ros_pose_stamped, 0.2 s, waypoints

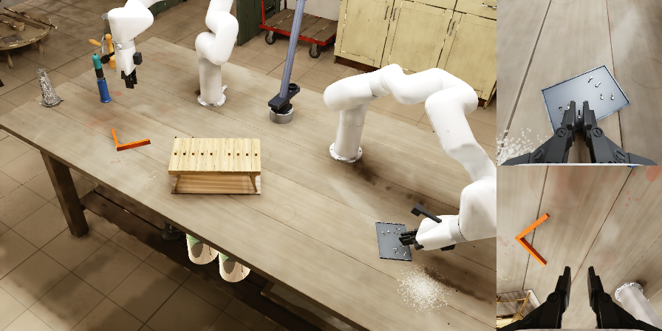R 371 -480 200, 0 0 -100, -92 -39 0, 24. L 392 689 53, 4 -72 -70, -100 -6 0, 10. Camera 1419 793 1126, -63 -42 -65, -56 83 0
right_pose: {position: {x: 0.3706, y: -0.4800, z: 0.1999}, orientation: {x: -0.835, y: 0.551, z: 0.000, w: 0.001}}
right_gripper: {position: 0.0244}
left_pose: {position: {x: 0.3920, y: 0.6895, z: 0.0530}, orientation: {x: 0.671, y: -0.630, z: 0.283, w: 0.269}}
left_gripper: {position: 0.0103}

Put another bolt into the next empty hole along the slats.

right_pose: {position: {x: 0.3705, y: -0.4801, z: 0.2000}, orientation: {x: -0.835, y: 0.551, z: 0.000, w: 0.001}}
left_pose: {position: {x: 0.3913, y: 0.6915, z: 0.0470}, orientation: {x: 0.672, y: -0.630, z: 0.283, w: 0.268}}
